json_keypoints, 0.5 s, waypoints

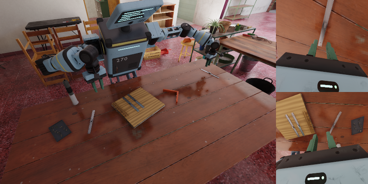R 440 -302 287, 0 0 -100, 26 -97 0, 30. L 277 788 78, 0 0 -100, 17 -99 0, 30. Base. Camera 1071 -325 766, -69 29 -66, 41 91 -3
{"right": {"points": [439.9, -302.3, 407.2, 433.9, -277.8, 287.2, 447.0, -326.3, 287.2]}, "left": {"points": [277.0, 787.8, 198.3, 281.0, 763.4, 78.3, 272.7, 812.2, 78.3]}, "base": [0.0, 0.0, 0.000]}

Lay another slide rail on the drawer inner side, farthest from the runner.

{"left": {"points": [302.4, 792.8, 177.9, 307.0, 771.0, 57.9, 299.5, 815.0, 57.9]}, "base": [-0.1, -0.1, 0.000]}
